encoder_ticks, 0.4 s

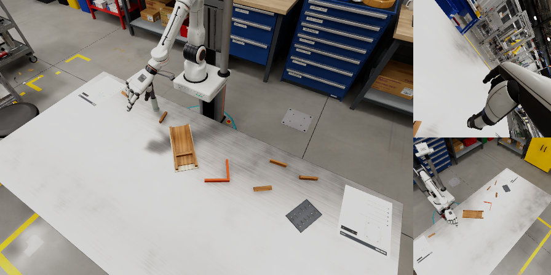R joints 3 -14 143 -91 15 71, 536 -75 958, 18 -31 -93, 98 -2 20, 80, tips 21 -2 177, 21 135 178, 8 62 105, -14 57 94, -31 55 85. Torso joints 467. Base. Camera 1157 757 1847, -53 -33 -78, -52 86 0
2077,1891,3674,1015,2224,2856,80,21,-2,177,21,135,178,8,62,105,-14,57,94,-31,55,85,467,0,0,2048

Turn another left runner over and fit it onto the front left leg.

2318,1844,3689,984,1955,2864,80,21,-2,177,22,135,178,8,62,106,-14,58,93,-30,55,85,467,0,0,2048
